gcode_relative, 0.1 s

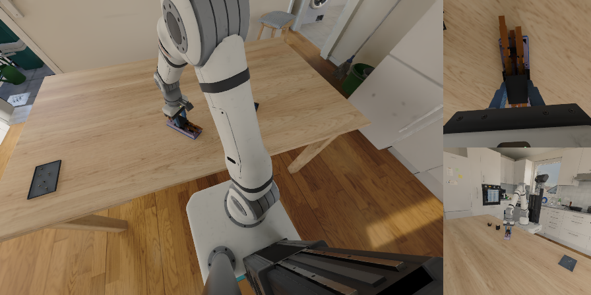R 505 138 814, 2 0 -100, -62 79 -1, 37. Base. Camera -13 126 1375, 48 -18 -86, -35 -94 0

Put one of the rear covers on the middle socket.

G91 G1 X0.0 Y0.0 Z-2.8 A0.0 B0.0 C0.0 S31.2
